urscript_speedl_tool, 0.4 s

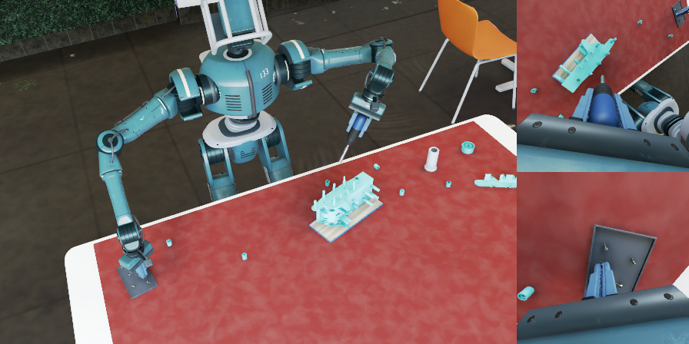R -501 1439 1091, 0 100 -1, -57 -1 -82, 2. L 254 1128 1421, -39 91 -17, -88 -31 36, 35. Base. Camera 1454, -5 67 74, 100 7 0

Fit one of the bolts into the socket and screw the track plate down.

speedl(in_tool([-0.001, -0.002, -0.014, 0.00, 0.00, 0.00]), a=5) # right
rq_move(255) # right
speedl(in_tool([0.015, 0.009, 0.017, -0.05, 0.04, 0.00]), a=5) # left
rq_move(255) # left
set_base([0.000, 0.000, 0.000])
